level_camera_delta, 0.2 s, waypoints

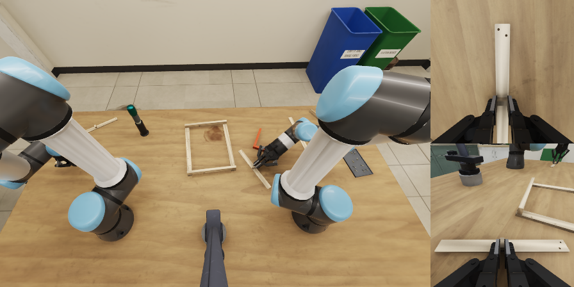R 213 818 400, -72 54 -44, -52 0 85, 7. L -698 817 413, 1 100 0, -12 0 -99, 17. Camera 850, 0 85 53, 100 0 0

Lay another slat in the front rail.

R499501500500500500493 L500500500500500500483
